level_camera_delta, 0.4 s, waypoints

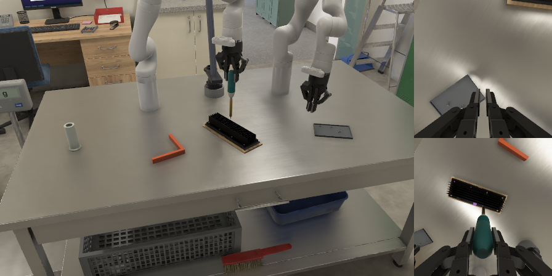R 83 535 1277, 0 100 0, -83 0 55, 31. L 407 664 1256, -12 99 -10, -69 -1 72, 10. Camera 778, -1 54 84, 100 2 0

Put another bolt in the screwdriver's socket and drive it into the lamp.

R501499500500500500469 L521505501508448494500
